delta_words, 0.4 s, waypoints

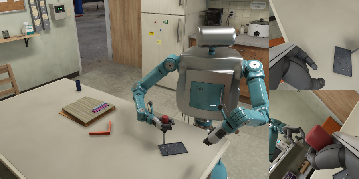R 213 746 1095, 100 2 -8, -8 9 -99, 0, tips 35 63 102, 20 37 68, 5 37 67. L 345 721 938, -10 68 73, 66 -50 56, 14, tips 15 -26 124, 15 -68 125, 7 -44 74. Base. Camera 899, -1 43 90, 100 3 0

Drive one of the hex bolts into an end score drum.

R right 1 down 4 away 1 tipaway 0t500502499i501510490m500507491 L right 0 close 1t500500500i500500500m500500500 B500500500
